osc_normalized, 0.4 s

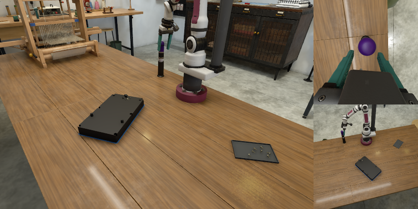R -54 -292 196, -3 -20 -98, -98 18 -1, 56. Camera 803 615 538, -57 -64 -52, -75 66 1

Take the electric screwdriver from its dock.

[-0.025, -0.153, -0.233, -0.001, -0.003, -0.006, -0.40]
